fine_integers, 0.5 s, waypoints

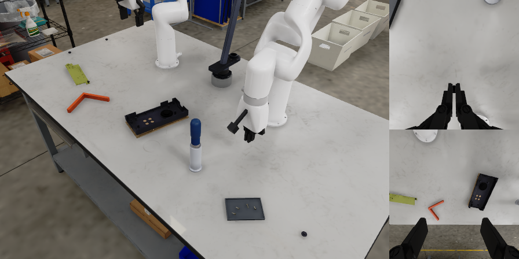R 346 -183 361, 0 0 -100, 0 100 0, 89. L 316 390 105, 0 1 -100, -10 -100 -1, 5. Camera 1011 800 818, -54 -52 -66, -70 72 0
34604,-18321,36121,7,-31396,17,8900,31565,39035,10547,-31289,1494,12,509

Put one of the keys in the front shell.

34601,-18324,36125,8,-31401,7,8900,36066,20626,10591,-31346,2448,24,0
